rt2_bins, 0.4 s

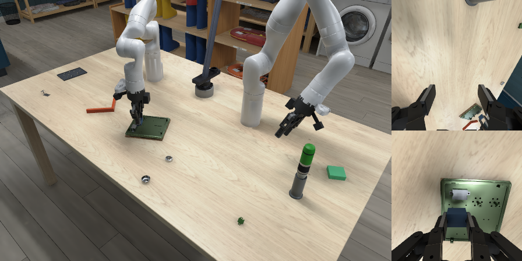R 456 10 88, 1 -2 -100, -83 -55 0, 31. L 220 562 149, 38 -30 -87, 91 -1 40, 70. Camera 1103 897 831, -60 -52 -61, -66 75 0

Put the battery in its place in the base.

0 127 127 105 128 128 122 255 99 192 111 148 166 180 46
